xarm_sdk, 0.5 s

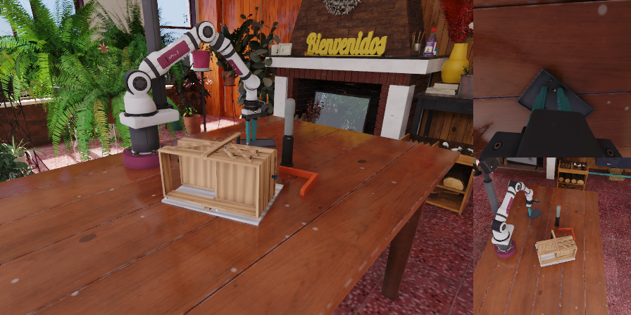R 122 442 15, 0 0 -100, 14 99 0, 20. Camera 954 -446 395, -67 65 -36, 69 72 -1
arm.set_servo_cartesian([121.9, 442.0, 15.0, -179.9, 0.0, 171.9])
arm.set_gripper_position(213)

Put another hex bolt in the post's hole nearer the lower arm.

arm.set_servo_cartesian([122.0, 442.3, 15.0, -179.9, 0.0, 171.8])
arm.set_gripper_position(0)
